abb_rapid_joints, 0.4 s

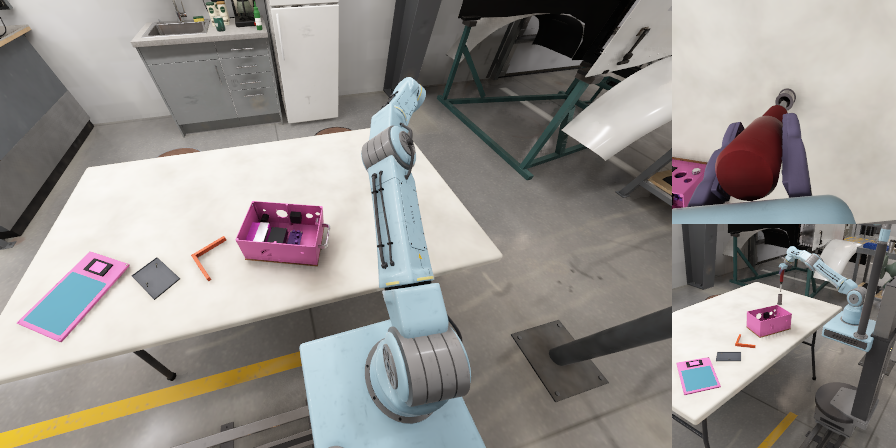R joints 6 67 -51 43 -97 -74 -19, 796 -248 1047, 43 -3 -90, -5 -100 0, 34. Torso joints 584. Base. Camera 14 165 1566, 61 -16 -78, -25 -97 0
MoveAbsJ [5.5,67.2,-50.8,43.1,-97.3,-73.6,-19.2], vmax, fine, tool0;
g_MoveTo 34.2;
Set_torso [584.3];
Set_base [0.0,0.0,0.0];

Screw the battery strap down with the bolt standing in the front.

MoveAbsJ [5.3,67.0,-50.8,43.6,-97.3,-73.5,-19.4], vmax, fine, tool0;
g_MoveTo 24.5;
Set_base [0.0,7.2,0.0];
